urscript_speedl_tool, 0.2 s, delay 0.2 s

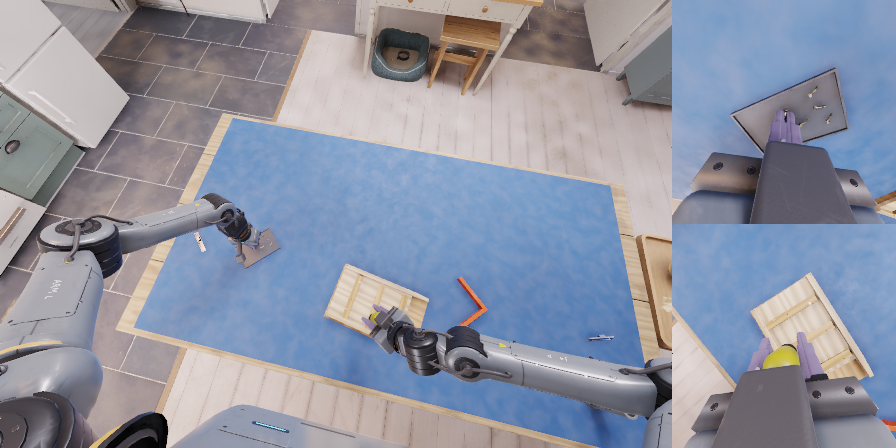R 103 756 17, -36 87 35, 70 1 71, 36. L -310 912 269, 0 100 -3, 100 -1 -5, 2. Base. Camera 931, 0 93 36, 100 0 0

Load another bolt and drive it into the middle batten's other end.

speedl(in_tool([0.000, 0.000, 0.000, 0.00, 0.00, 0.00]), a=5) # right
rq_move(254) # right
speedl(in_tool([-0.066, 0.105, -0.067, -0.15, 0.08, 0.33]), a=5) # left
rq_move(255) # left
set_base([0.000, 0.000, 0.00])
